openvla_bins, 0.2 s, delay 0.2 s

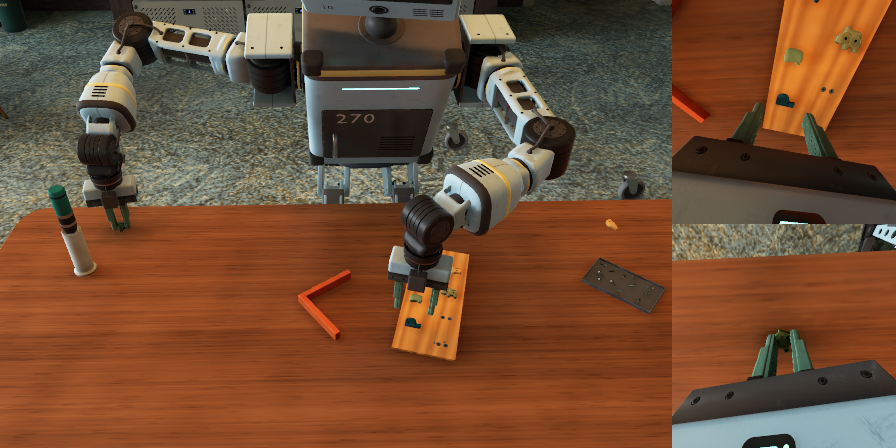R -523 -2 1402, 0 78 63, 98 -13 16, 19. L 153 156 1124, -2 78 63, 97 18 -19, 55. Base. Camera 893, 0 -78 -63

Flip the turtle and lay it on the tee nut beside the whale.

149 124 114 126 121 103 30 129 118 129 134 87 125 127 128 128 128
